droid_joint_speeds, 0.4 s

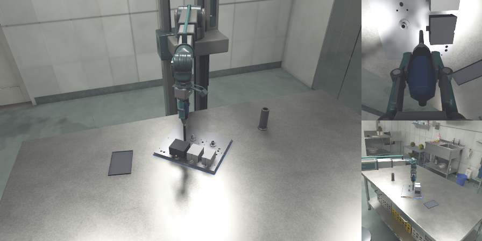R joints 18 90 122 122 -1 -88 -67, 722 -225 188, 2 -2 -100, 75 -66 3, 30. Torso joints 690. Base. Camera 1682 -464 831, -80 19 -57, 25 97 -4

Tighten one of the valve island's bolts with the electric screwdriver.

[0.01, -0.02, 0.009, 0.009, -0.01, 0.03, 0.02, 0.79, 0.000, 0.000, 0.000, 0.000]
